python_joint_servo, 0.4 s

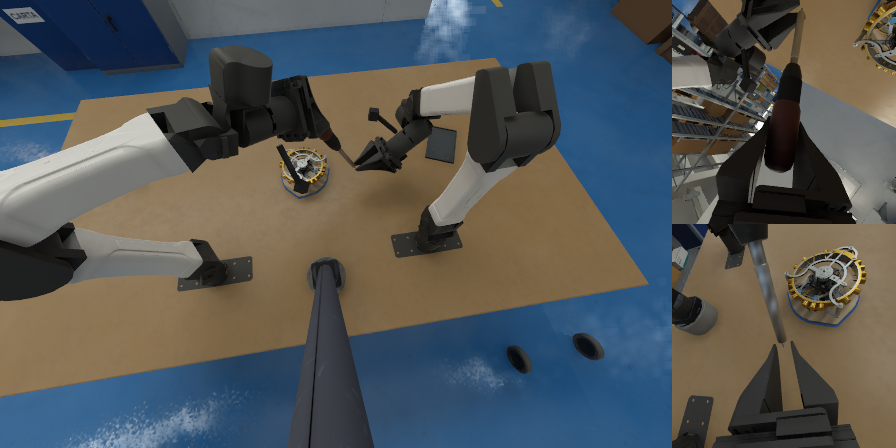R joints 3 4 127 61 40 81, 278 -131 107, -17 76 -63, 99 15 -9, 18. L joints 59 -19 114 18 103 33, 276 -32 258, 65 -65 -39, 50 75 -43, 34. Camera -103 -9 621, 38 -6 -92, -15 -99 0
right.servo_j([0.049, 0.074, 2.216, 1.059, 0.696, 1.417])
right.gripper.move(0.018)
left.servo_j([1.027, -0.326, 1.997, 0.311, 1.791, 0.584])
left.gripper.move(0.034)

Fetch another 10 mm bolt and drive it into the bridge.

right.servo_j([0.049, 0.074, 2.214, 1.062, 0.696, 1.415])
left.servo_j([1.009, -0.327, 1.946, 0.404, 1.759, 0.522])
left.gripper.move(0.024)
